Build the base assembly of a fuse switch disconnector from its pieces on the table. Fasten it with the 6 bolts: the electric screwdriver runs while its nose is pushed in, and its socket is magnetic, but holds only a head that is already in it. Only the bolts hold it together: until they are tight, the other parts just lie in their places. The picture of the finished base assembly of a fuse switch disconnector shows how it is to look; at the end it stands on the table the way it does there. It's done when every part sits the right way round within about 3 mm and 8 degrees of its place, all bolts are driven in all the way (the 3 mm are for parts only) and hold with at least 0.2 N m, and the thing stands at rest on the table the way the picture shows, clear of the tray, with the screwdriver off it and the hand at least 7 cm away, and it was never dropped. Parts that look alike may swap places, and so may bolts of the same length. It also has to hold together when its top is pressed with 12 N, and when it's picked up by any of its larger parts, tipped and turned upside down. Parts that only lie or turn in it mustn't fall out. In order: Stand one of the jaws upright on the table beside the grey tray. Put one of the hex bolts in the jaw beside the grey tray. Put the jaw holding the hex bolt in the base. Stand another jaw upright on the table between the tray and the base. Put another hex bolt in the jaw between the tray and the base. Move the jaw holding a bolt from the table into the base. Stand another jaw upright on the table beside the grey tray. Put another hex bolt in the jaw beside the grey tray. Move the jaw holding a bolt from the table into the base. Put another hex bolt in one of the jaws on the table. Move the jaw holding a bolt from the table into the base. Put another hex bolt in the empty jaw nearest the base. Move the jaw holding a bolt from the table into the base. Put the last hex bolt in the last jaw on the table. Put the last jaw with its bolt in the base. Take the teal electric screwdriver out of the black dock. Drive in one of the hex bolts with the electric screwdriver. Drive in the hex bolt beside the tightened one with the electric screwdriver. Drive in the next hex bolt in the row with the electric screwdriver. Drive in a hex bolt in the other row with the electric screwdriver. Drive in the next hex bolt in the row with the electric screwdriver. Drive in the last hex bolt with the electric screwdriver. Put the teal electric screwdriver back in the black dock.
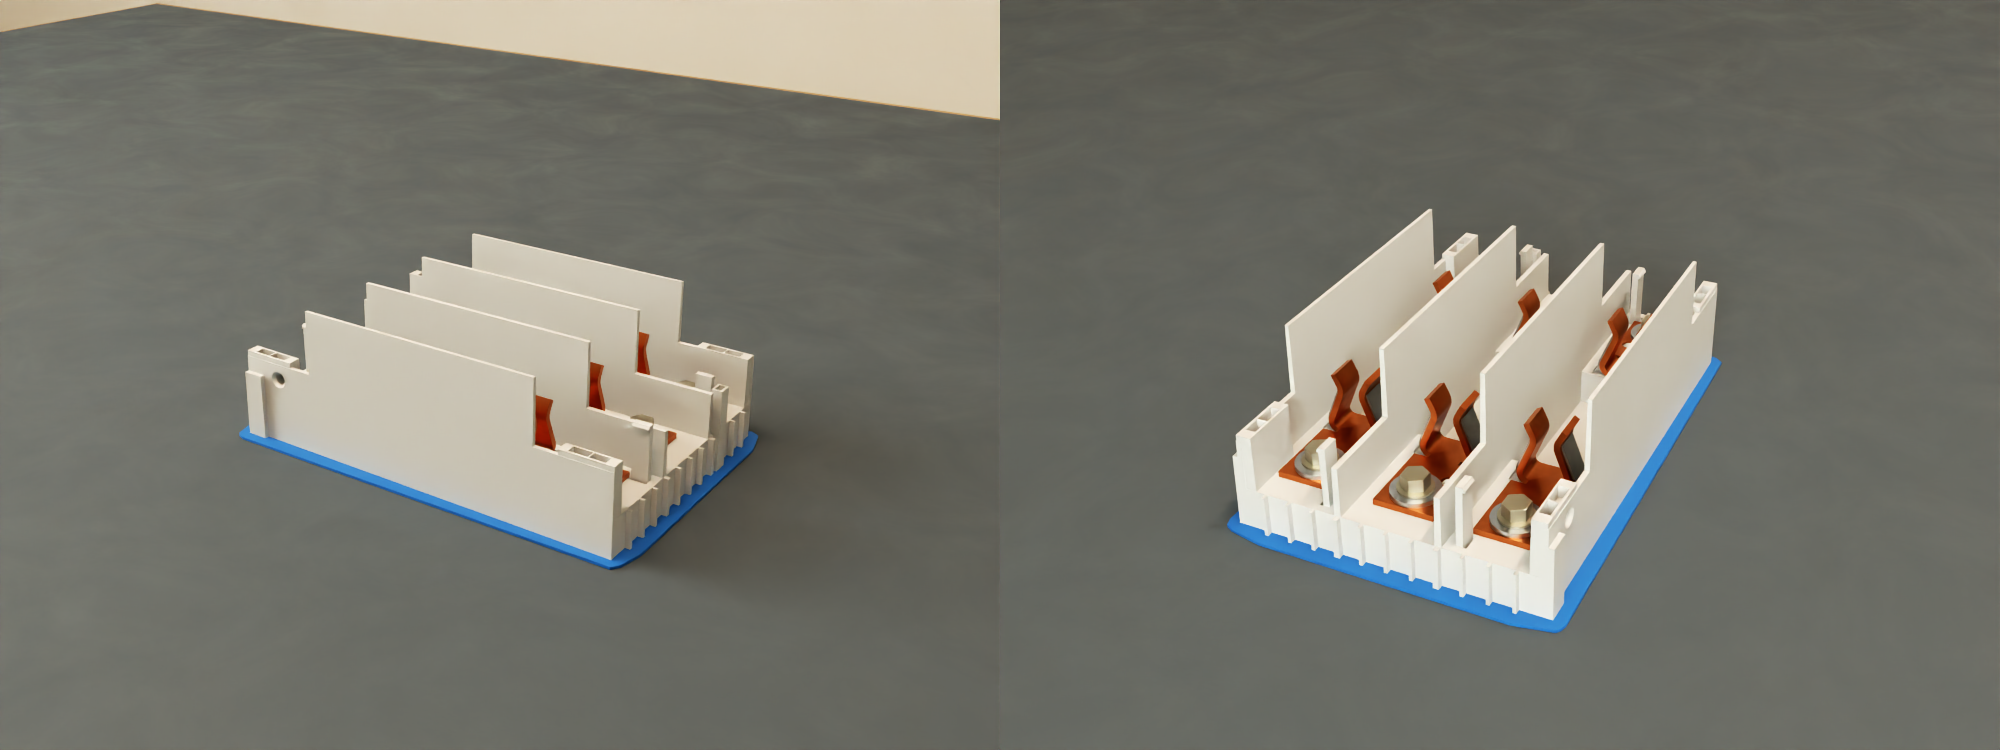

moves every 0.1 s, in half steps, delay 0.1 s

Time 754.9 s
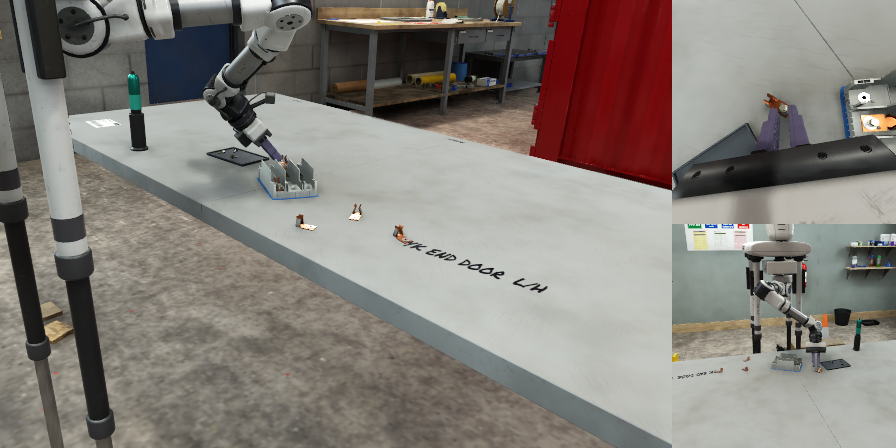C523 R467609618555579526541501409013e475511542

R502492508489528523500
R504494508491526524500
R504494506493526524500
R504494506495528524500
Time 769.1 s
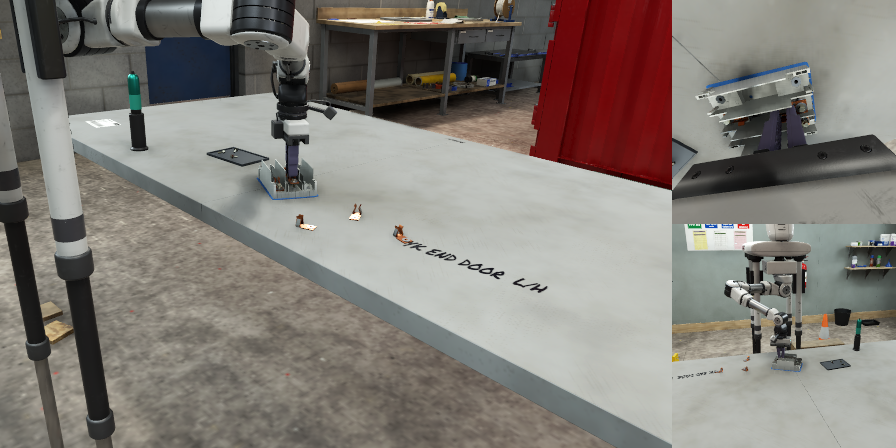C523 R478606570500600501531501405009e472516484

R500512500
R500514502
R500512502
R500510500
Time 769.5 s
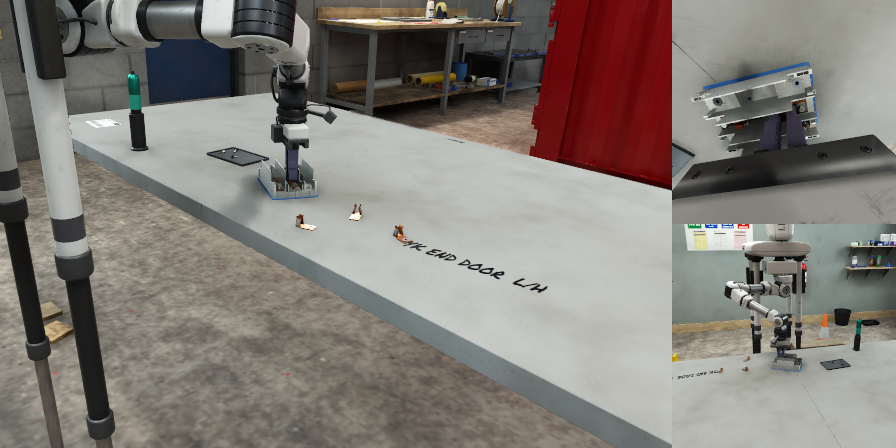C523 R478608570500600501531501405009e472517485

R500506500
R500506500
R500508500
hold
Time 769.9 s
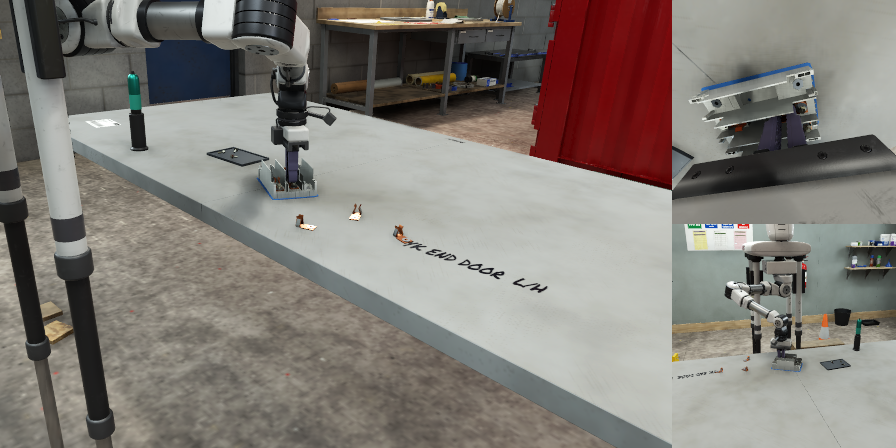C523 R478609570500600500531500405009e472517485

R500508498
R500508496
R502508494
hold
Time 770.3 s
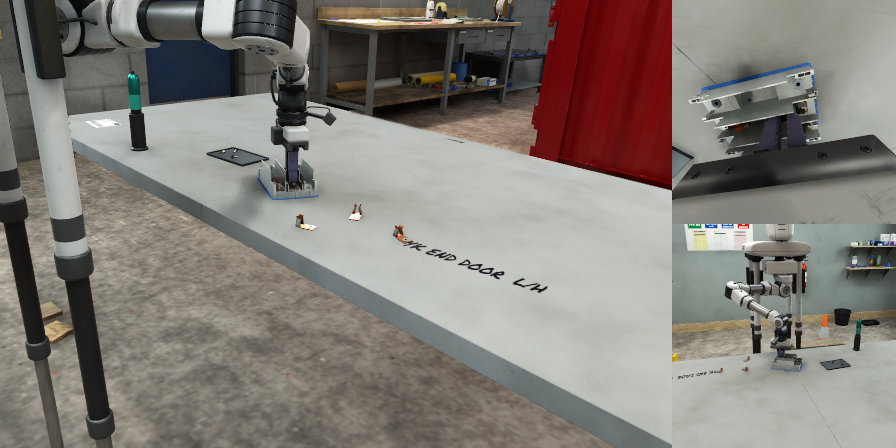C523 R478609570500600501531501405009e472517485

R504508498
R504506502
R502506500
hold
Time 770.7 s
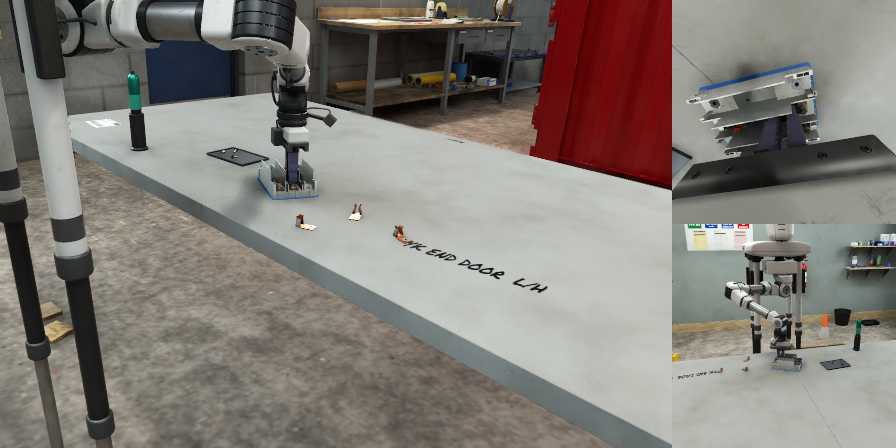C523 R478609569499600500531501405009e472518485

R502504500
hold
hold
hold
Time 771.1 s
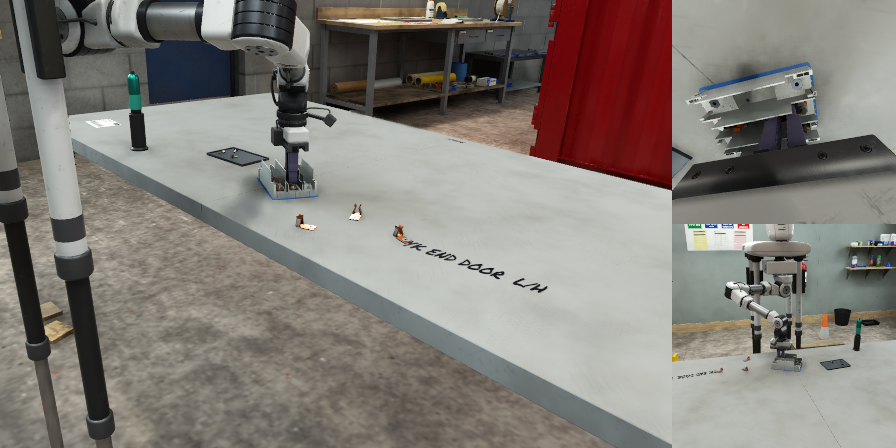C523 R478609569500600501531501405009e472518485

hold
hold
hold
hold
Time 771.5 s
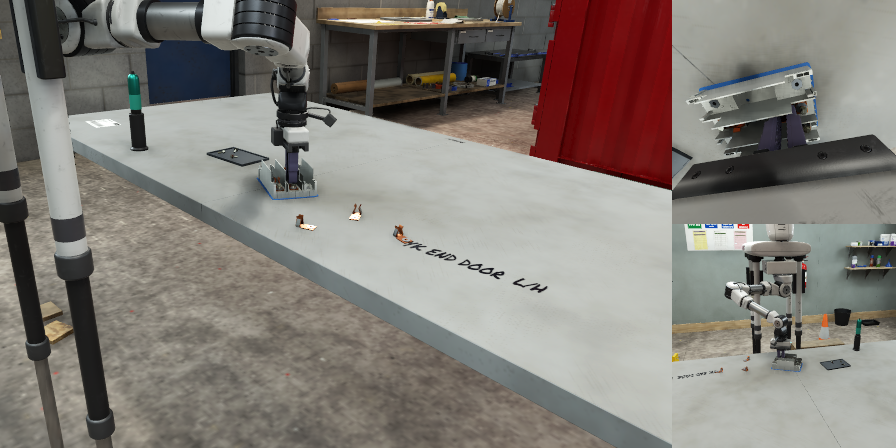C523 R478609569500600501531501405009e472518485

hold
hold
hold
hold
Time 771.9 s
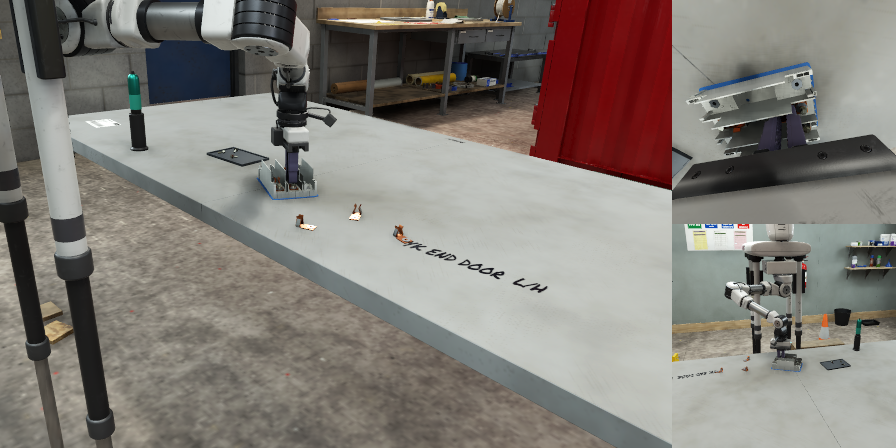C523 R478609569499600501531501405009e472518485

hold
hold
hold
hold
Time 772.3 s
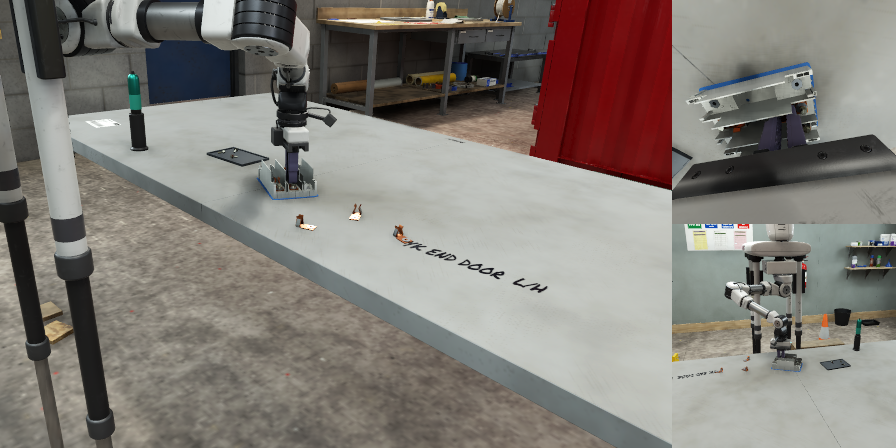C523 R478609569500600501531501405009e472518485

hold
hold
hold
hold
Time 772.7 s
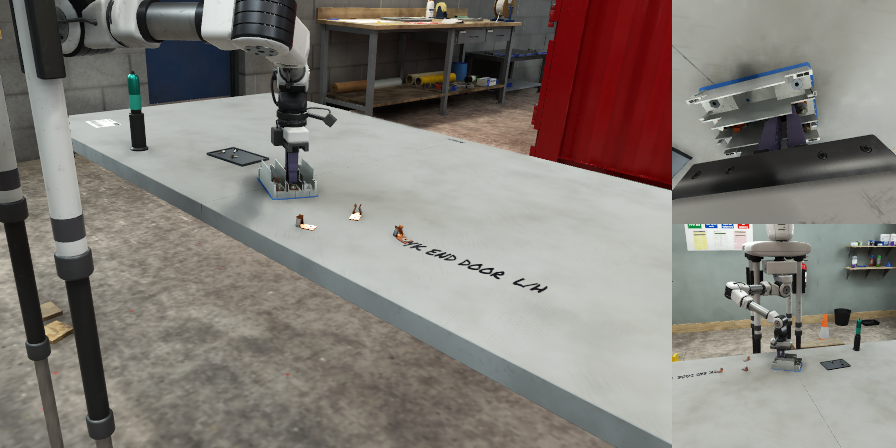C523 R478609569500600501531501405009e472518485

hold
hold
hold
hold
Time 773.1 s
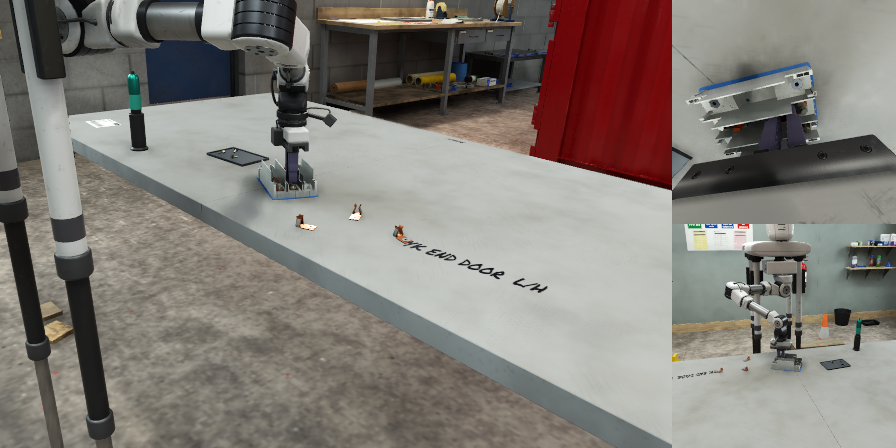C523 R478609569500600501531501405009e472518485

hold
hold
hold
hold
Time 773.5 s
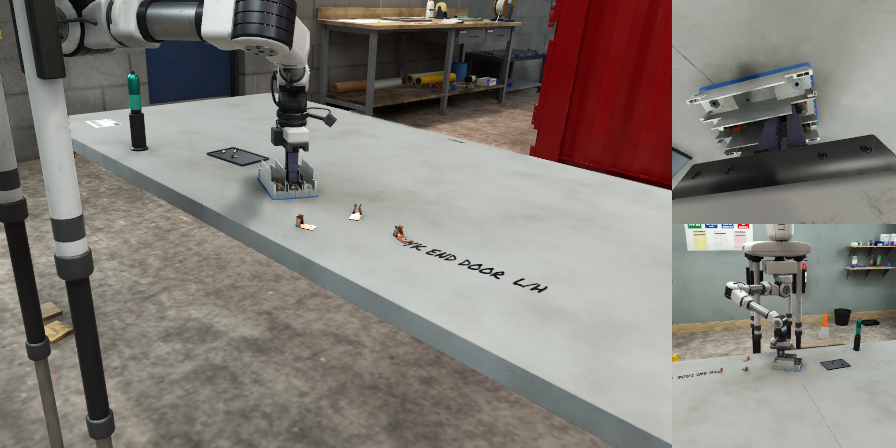C523 R478609569500600501531501405009e472518485

hold
hold
hold
hold
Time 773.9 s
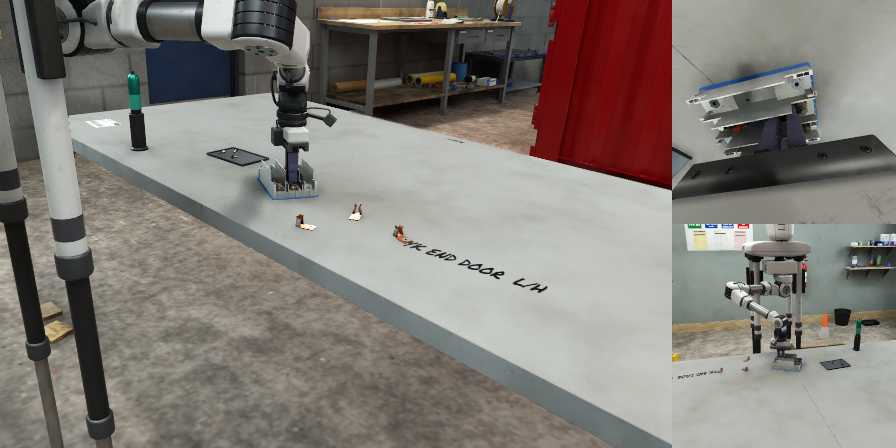C523 R478609569500600501531501405009e472518485

hold
hold
hold
hold
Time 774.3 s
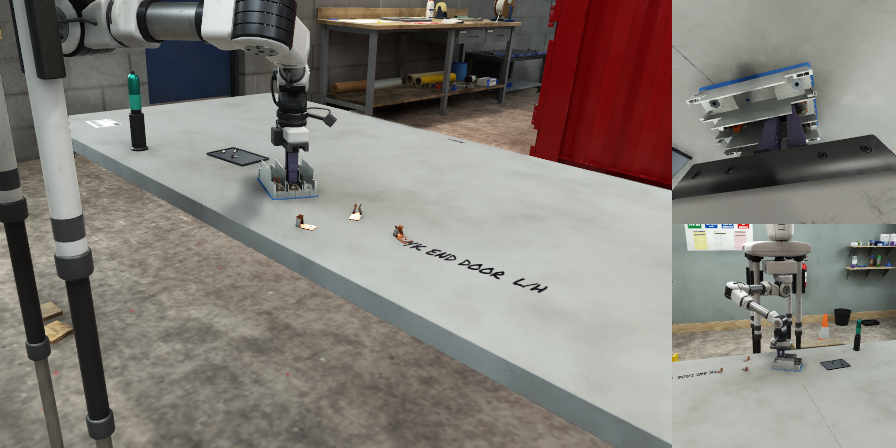C523 R478609569500600501531501405009e472518485

hold
hold
hold
hold
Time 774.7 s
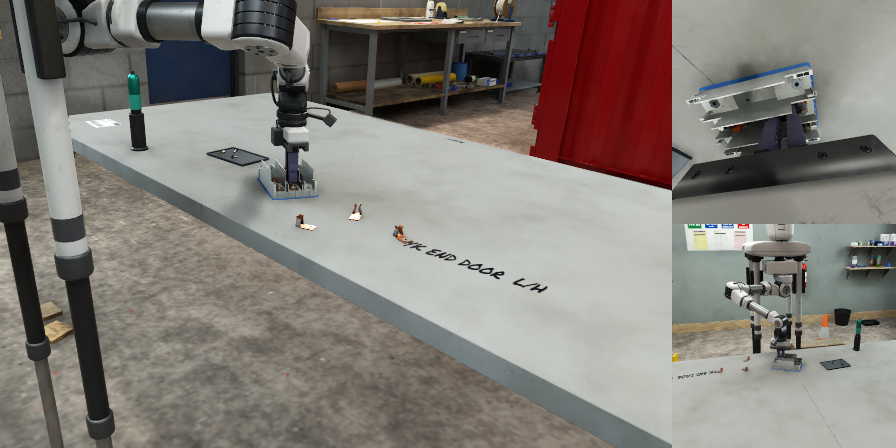C523 R478609569500600501531501405009e472518485

hold
hold
hold
hold
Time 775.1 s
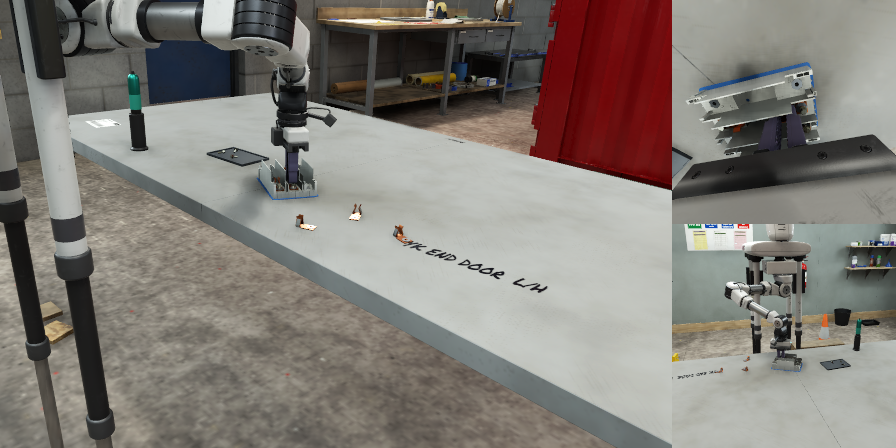C523 R478609569500600501531501405009e472518485

hold
hold
hold
hold
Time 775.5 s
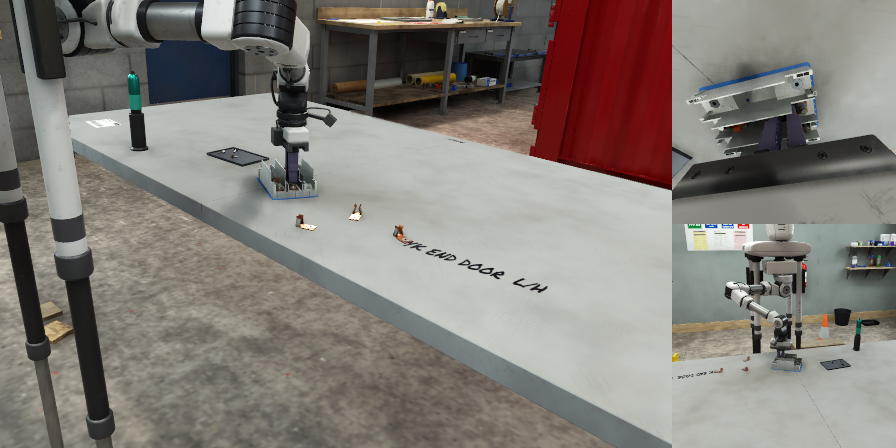C523 R478609569500600501531501405009e472518485

hold
hold
hold
hold
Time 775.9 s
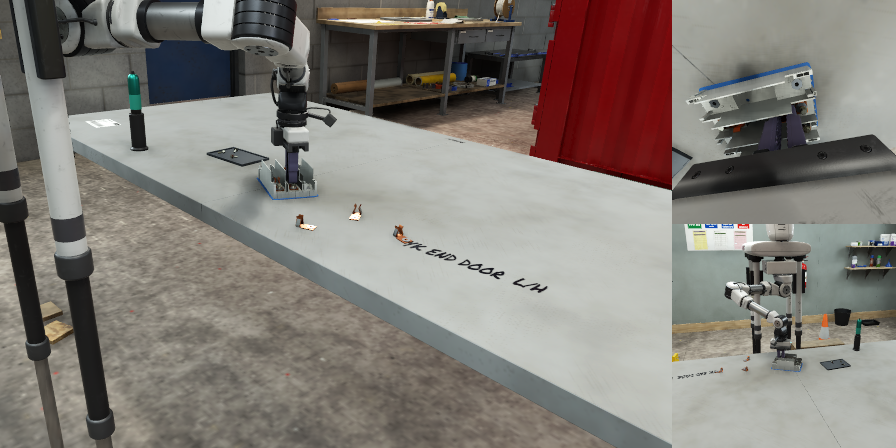C523 R478609569500600501531501405009e472518485

hold
hold
hold
hold
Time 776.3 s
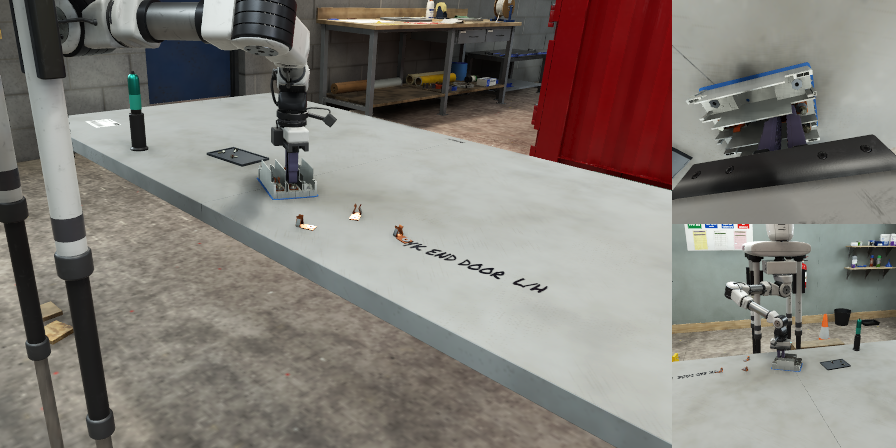C523 R478609569500600501531501405009e472518485

hold
hold
hold
hold
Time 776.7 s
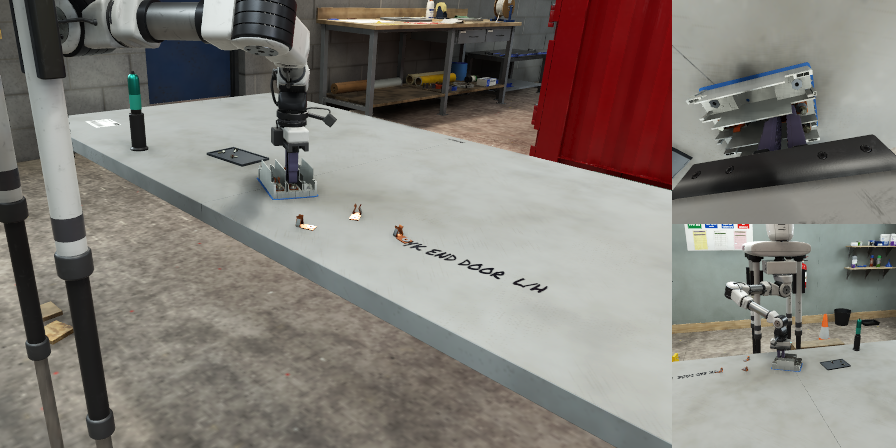C523 R478609569500600501531501405009e472518485

hold
hold
hold
hold
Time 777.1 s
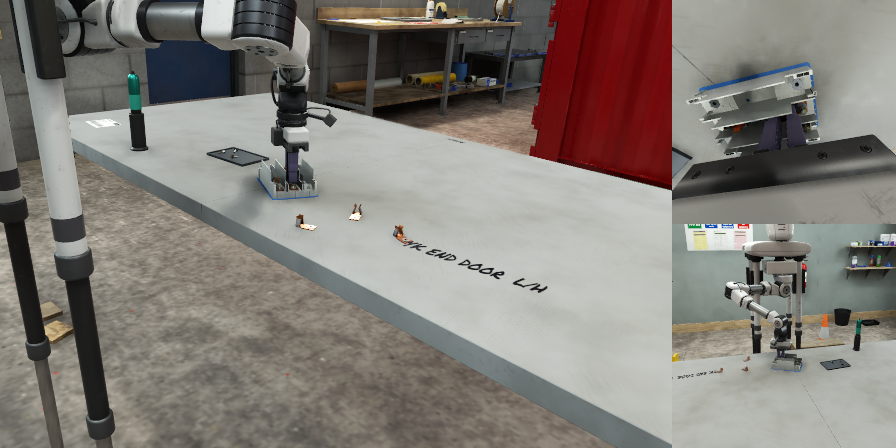C523 R478609569500600501531501405009e472518485

hold
hold
hold
hold
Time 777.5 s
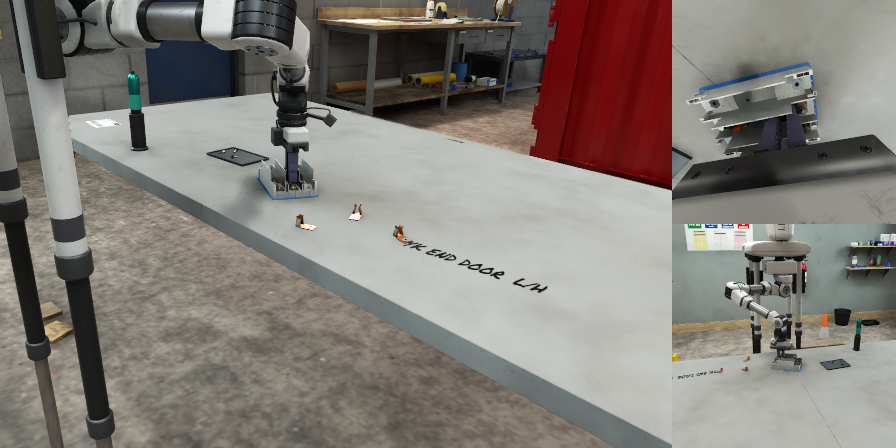C523 R478609569500600501531501405009e472518485

hold
hold
hold
hold
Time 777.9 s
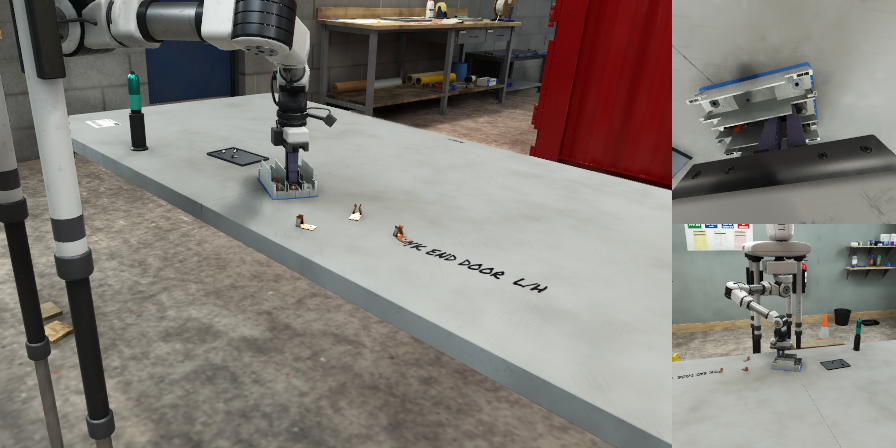C523 R478609569500600501531501405009e472518485

hold
hold
hold
hold
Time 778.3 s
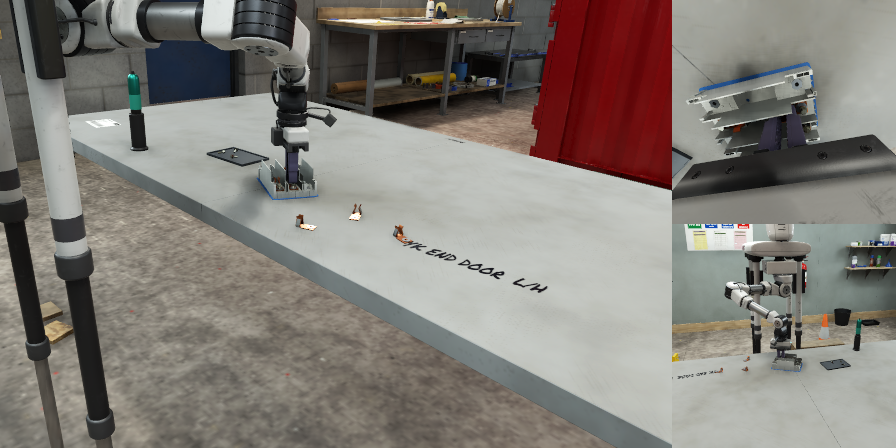C523 R478609569500600501531501405009e472518485

hold
hold
hold
hold
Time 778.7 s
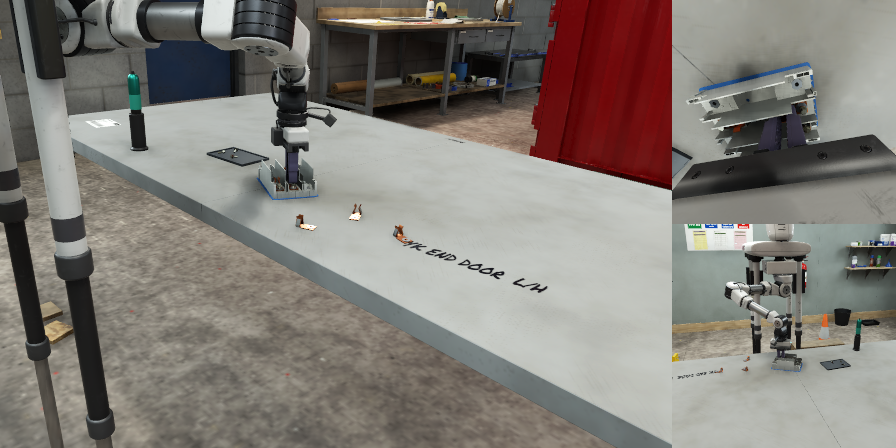C523 R478609569500600501531501405009e472518485

hold
hold
hold
hold
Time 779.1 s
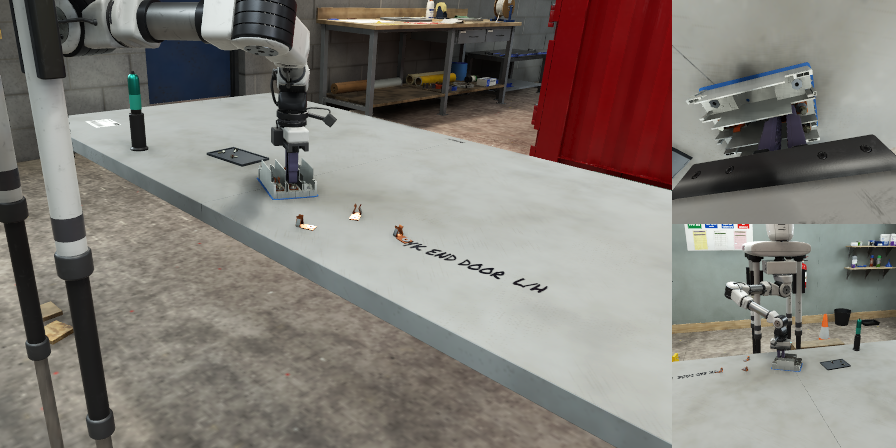C523 R478609569500600501531501405009e472518485

hold
hold
hold
hold
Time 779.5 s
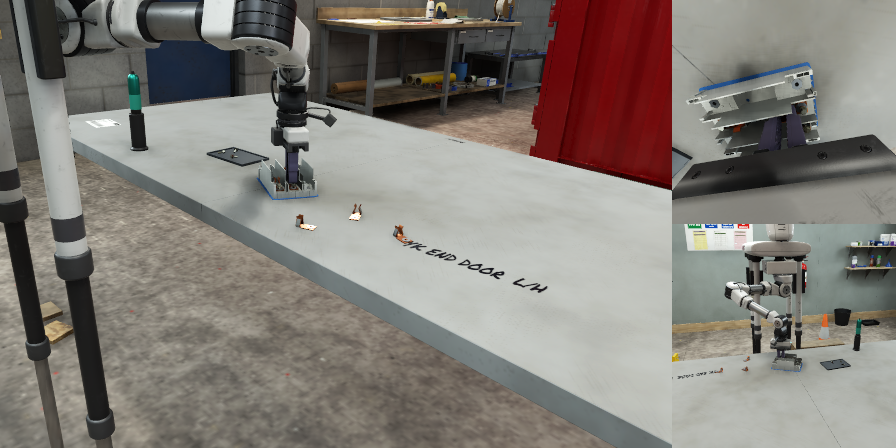C523 R478609569500600501531501405009e472518485

hold
hold
hold
hold
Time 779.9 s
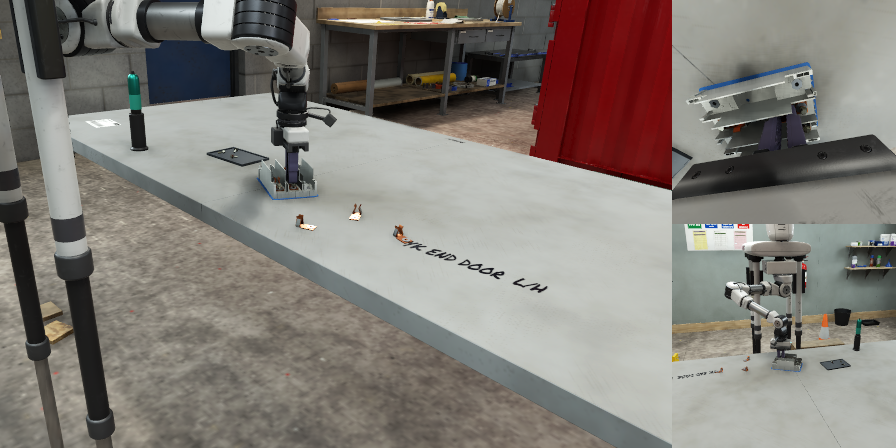C523 R478609569500600501531501405009e472518485

hold
hold
hold
hold
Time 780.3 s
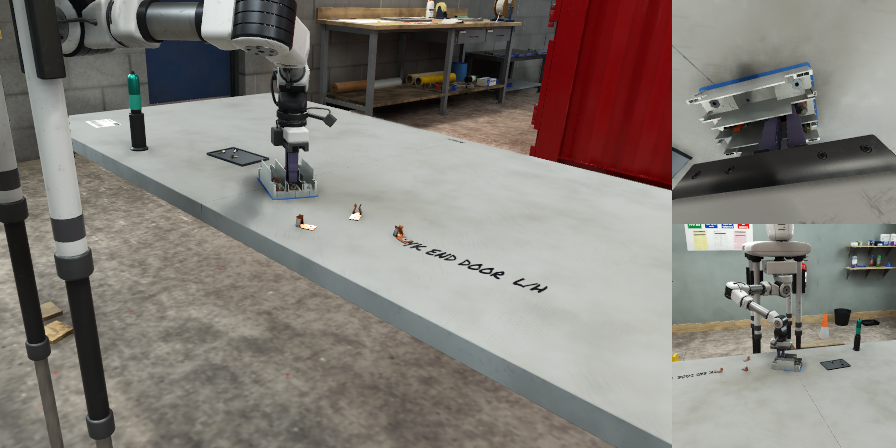C523 R478609569500600501531501405009e472518485

hold
hold
hold
hold
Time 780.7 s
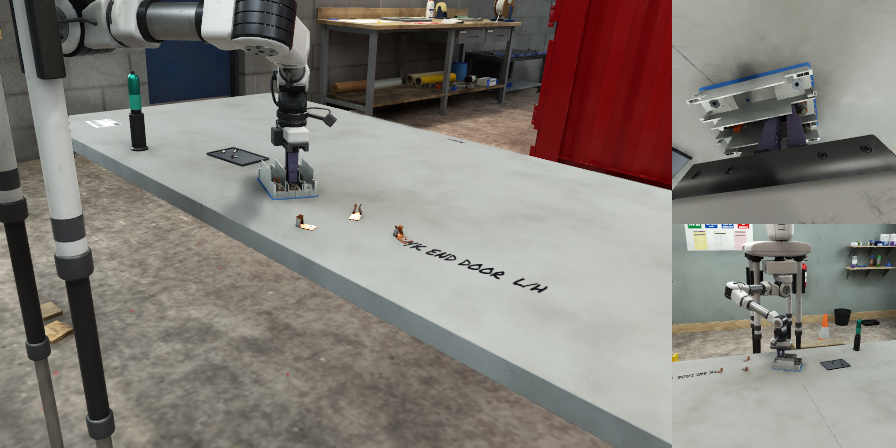C523 R478609569500600501531501405009e472518485

R502504500500500500514
R502504500500500500505
hold
hold
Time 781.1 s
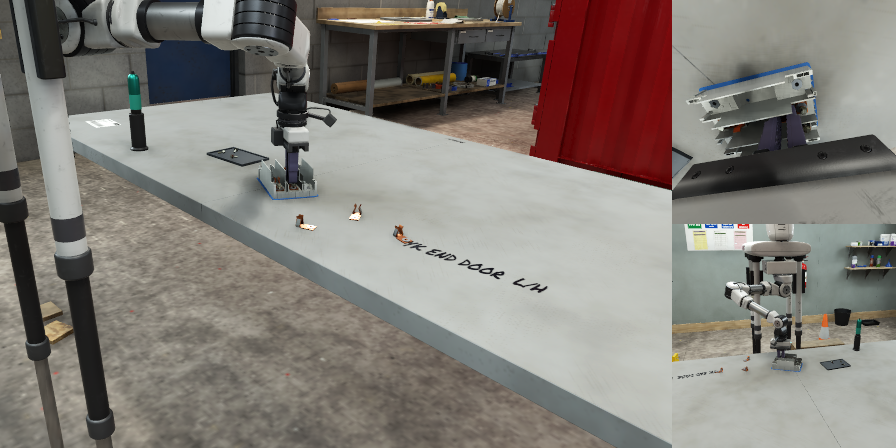C523 R478609569499600501531501405016e472518485

hold
hold
R500496500
R498492500
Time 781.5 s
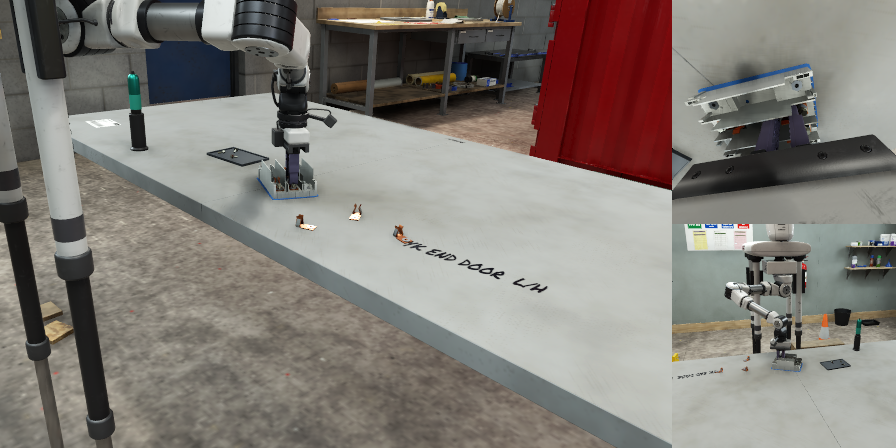C523 R478609569500600501531501405014e472518485

R498484500
R500472500
R498454504
R495438510498500502500
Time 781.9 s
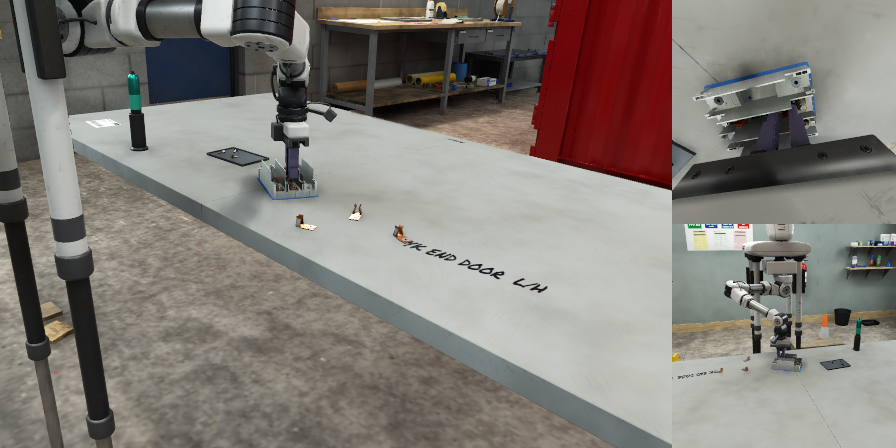C523 R478604570500600501531501405014e471514484

R485434525496502506505
R470442544495502512500
R457460562493504516500
R448474575493506520500
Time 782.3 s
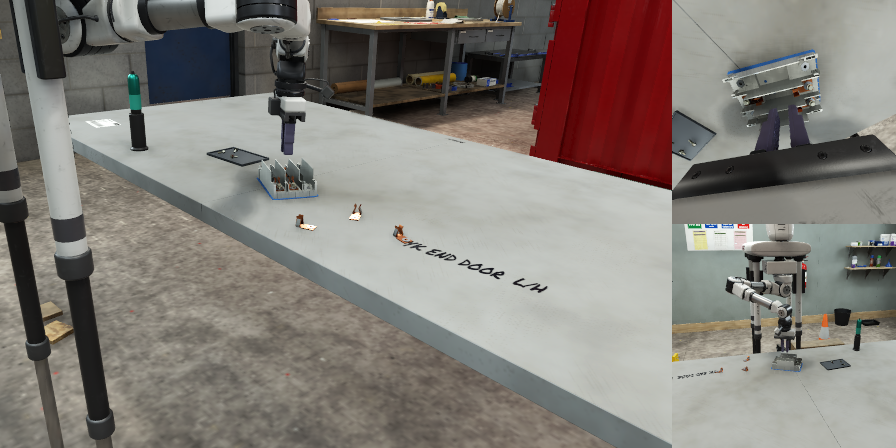C523 R473592578493600497529500404019e474509492

R442488583491506524497
R441494589493506526500
R441500593493508528500e519540597
R441502593493508526500
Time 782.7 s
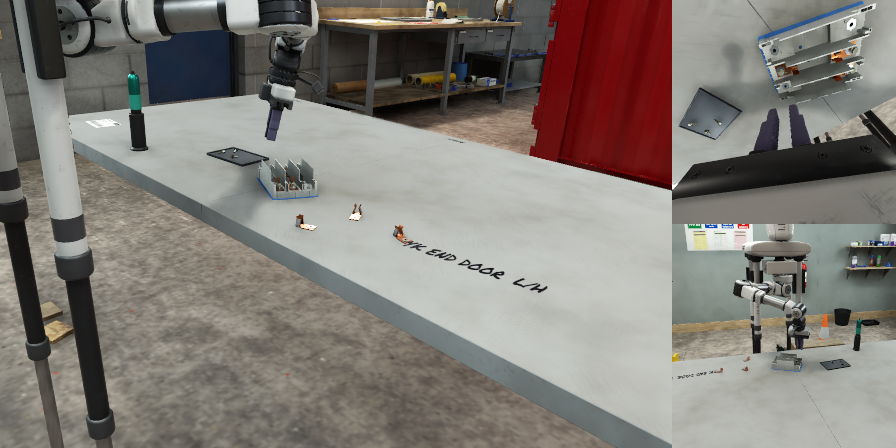C523 R461590596474596493525499403016e478515511

R439504595493506526500
R437506595495506526500
R437502595495508526500
R435500594495508526500
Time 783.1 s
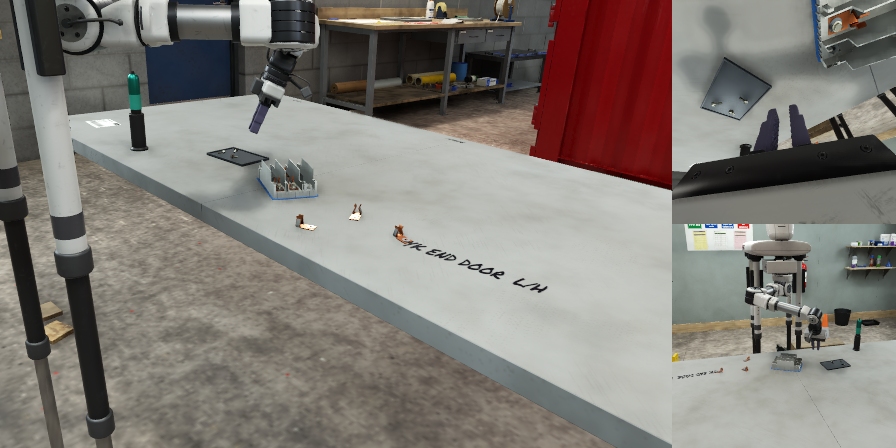C523 R448591615456589490520499402016e478523532

R435502592495508526500
R437508591497508526500
R446524581499506522500
R457548564499504518500
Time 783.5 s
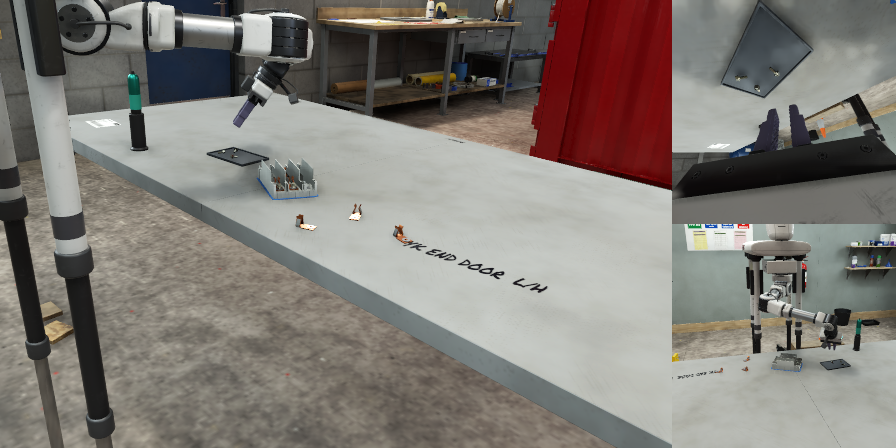C523 R435593633441580490516499401016e474531550

R468568544499504514500
R473574527499504510500
R481564515500504506500
R486544507
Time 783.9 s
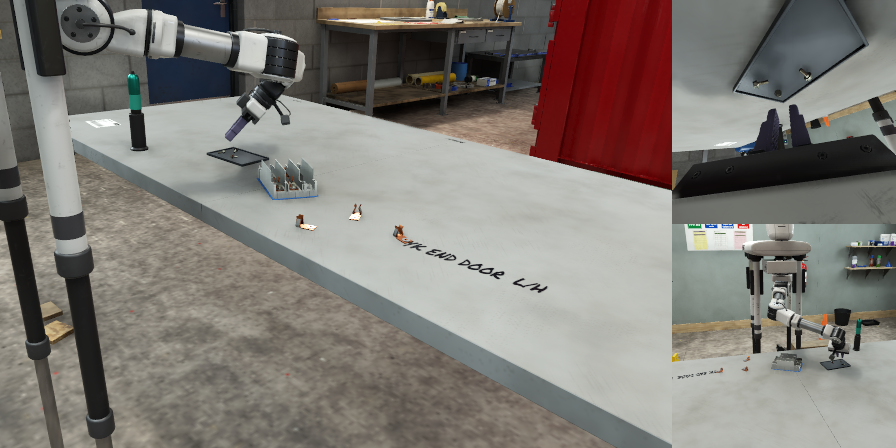C523 R429606640434575490513499401016e469542557

R492524502
hold
hold
R500500500
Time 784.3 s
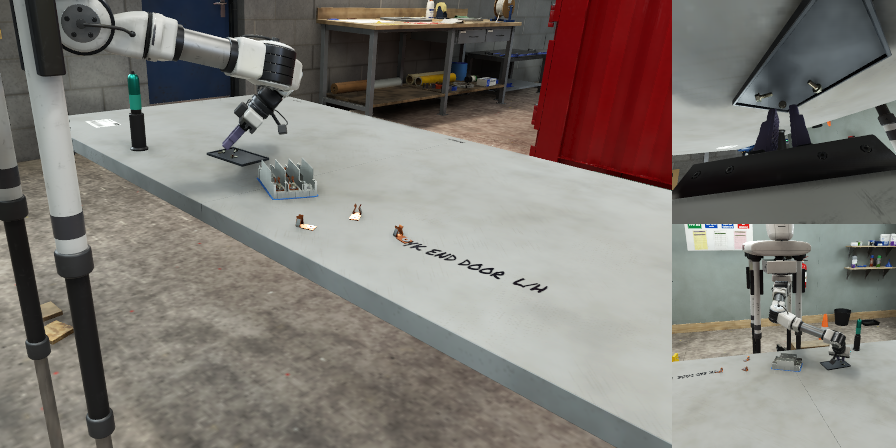C523 R428610640434575491513500401016e468543558

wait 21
R498502500
R496506498500504502500
R492510498
R490514501498506500500
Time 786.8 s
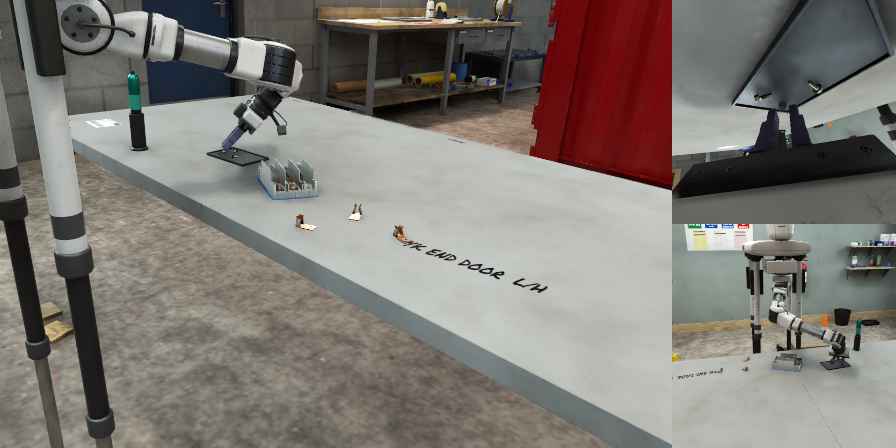C523 R428611640433574492511500401016e468544557

R488514503
R490512501500502500500
R494506500
R498502500
